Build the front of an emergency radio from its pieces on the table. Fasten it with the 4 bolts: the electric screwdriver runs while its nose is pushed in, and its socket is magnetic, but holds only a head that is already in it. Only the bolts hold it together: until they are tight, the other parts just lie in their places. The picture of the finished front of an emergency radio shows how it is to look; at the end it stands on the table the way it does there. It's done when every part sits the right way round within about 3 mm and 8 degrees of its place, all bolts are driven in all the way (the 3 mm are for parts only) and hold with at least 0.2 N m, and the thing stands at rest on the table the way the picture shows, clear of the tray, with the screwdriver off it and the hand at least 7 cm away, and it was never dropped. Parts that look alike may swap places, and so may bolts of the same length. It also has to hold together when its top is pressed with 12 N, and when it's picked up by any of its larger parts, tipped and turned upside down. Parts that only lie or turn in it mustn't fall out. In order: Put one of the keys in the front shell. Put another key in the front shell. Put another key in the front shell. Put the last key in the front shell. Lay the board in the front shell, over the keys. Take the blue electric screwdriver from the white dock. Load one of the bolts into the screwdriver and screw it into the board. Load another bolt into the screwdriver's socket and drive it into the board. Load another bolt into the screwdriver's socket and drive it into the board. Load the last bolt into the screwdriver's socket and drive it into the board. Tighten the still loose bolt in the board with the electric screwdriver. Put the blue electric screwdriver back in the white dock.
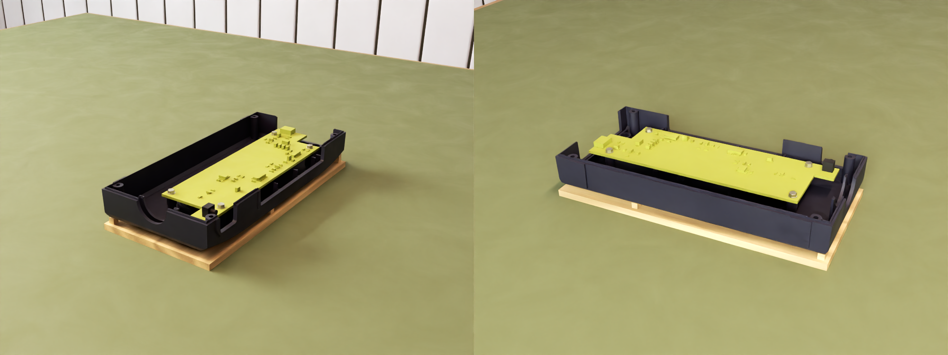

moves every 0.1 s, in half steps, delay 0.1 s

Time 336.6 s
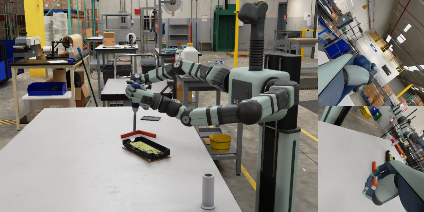C513 R479628770504600492541491409000t515532591i517542592m506538553r492537547e530566775 L469564605428460557559508580000t530447587i516470565m505473563r493477560e581583574

R506496490499500503500 L508494494
R506496481 L508494494
R507492470498500505500 L507494492r500487479
R508488458498500510500 L509496487499500503500
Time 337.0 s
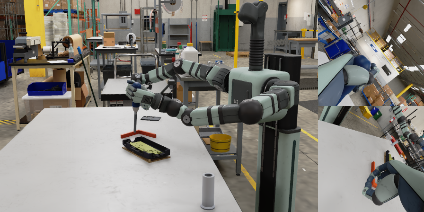C513 R480627768502600492541492409000t515532591i517542592m506538553r492537547e531565775 L469563604428460557559508580000t530447587i516470565m505473563r493477560e582583573

R510486444495500513500 L513494485499498503500
R512484429494500514500 L514494482
R512482421492500515500e484428445 L514494482499498503500
R512482416493500517500e491416436 L513498480
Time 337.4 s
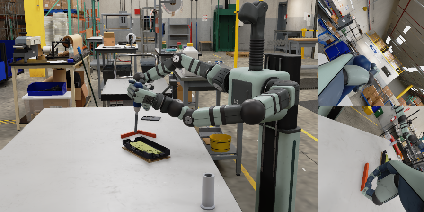C513 R481625755493599489542493409000t515532591i517542592m506538553r492537547e529556770 L471562601428459556558509581000t530447587i516470565m505473563r493477560e583583572

R514484415493500517500 L514500478499500503500r499487479
R515486417493500517500 L514498478499500503500
R514486415492500520500 L512500483
R514486415492500520500 L509504487498498501500
